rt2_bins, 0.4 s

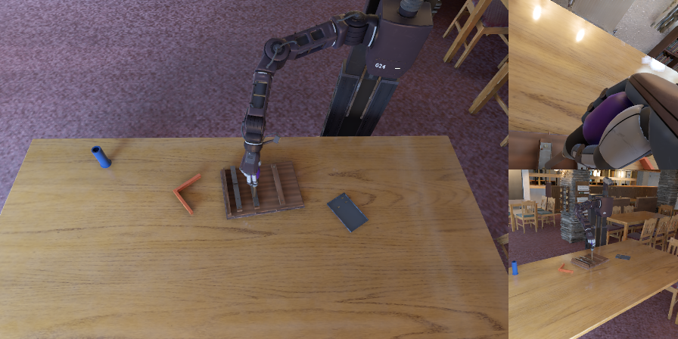R 593 -411 188, 3 15 -99, 99 -11 1, 22, tips 13 21 104, 19 55 105, 5 58 104, -8 36 47, -18 35 43. Base. Camera 1162 -314 1180, -52 -9 -85, -21 98 2

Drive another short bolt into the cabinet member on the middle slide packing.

0 128 132 134 127 129 130 231 128 128 128 128 128 128 128 128 128 128 128 128 128 128 128 128 128 128
